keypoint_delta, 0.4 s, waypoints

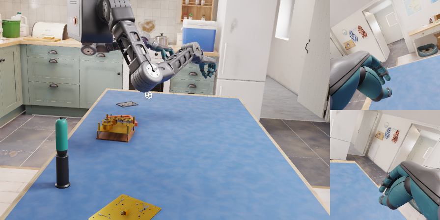R 240 305 1733, 19 91 37, 78 -37 51, 6, tips 15 36 124, 23 58 125, 6 58 125, -10 40 66. L 59 308 2098, 41 91 -8, -88 37 -31, 15, tips 15 -32 124, 24 -62 125, 6 -62 125, -10 -40 66. Base. Camera 567, 2 28 96, 100 -6 0

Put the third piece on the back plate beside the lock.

R500500500497501499504498504t500500500i500500500m500500500r500500499 L500500501497501498505498501t500500500m500501500r500500500 B474449523
